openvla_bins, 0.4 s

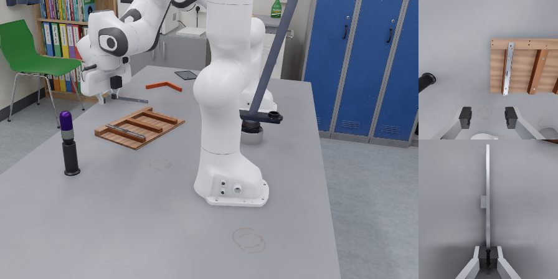R -436 -205 1769, 44 85 29, -22 42 -88, 4. L -343 -142 1299, -4 89 45, 51 -36 78, 45. Camera 632, 5 -90 -44

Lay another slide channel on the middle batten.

132 107 116 128 133 132 2 128 128 128 128 128 128 143
